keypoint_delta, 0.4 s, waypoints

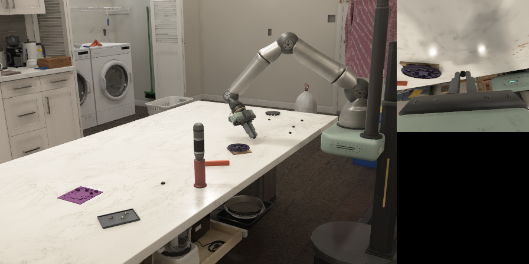R 237 561 1875, 41 71 -56, 81 -1 59, 13. Base. Camera 604, -1 28 96, 100 3 0

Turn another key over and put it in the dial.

R464545502538456482528456480
